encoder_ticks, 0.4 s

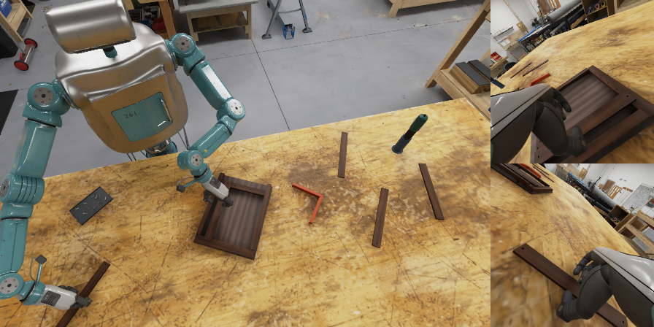R joints 62 44 -40 30 96 -65 -64, 584 -468 4, -7 13 -99, 85 53 1, 23, tips 17 21 107, 17 73 108, 6 43 75. L joints 65 15 -66 90 21 -99 104, 574 78 71, 7 -19 -98, -74 -67 8, 20, tips 17 -22 107, 17 -71 107, 6 -43 74. Torso joints 254. Base. Camera 973 -25 961, -47 28 -84, 54 84 -3
2756,2547,1598,2390,3143,1308,1323,23,17,21,107,17,73,108,6,43,75,2784,2224,1293,3077,2286,917,3232,20,17,-22,107,17,-71,107,6,-43,74,254,0,0,2048

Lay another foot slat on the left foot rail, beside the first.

2768,2529,1599,2347,3142,1308,1295,23,17,20,107,17,73,108,7,43,75,2784,2224,1293,3077,2286,917,3232,20,17,-23,107,17,-71,107,7,-43,74,254,0,0,2048
